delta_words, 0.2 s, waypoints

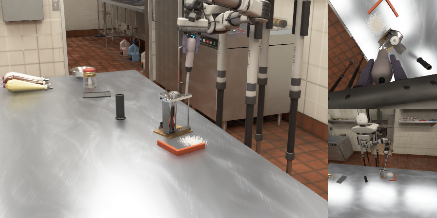R 101 300 1707, -6 100 -2, -99 -7 -13, 35. Base. Camera 648, 0 30 95, 100 1 0

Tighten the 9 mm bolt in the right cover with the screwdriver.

R left 6 down 1 away 6 tipnear 2 cw 7 tipright 1 close 10
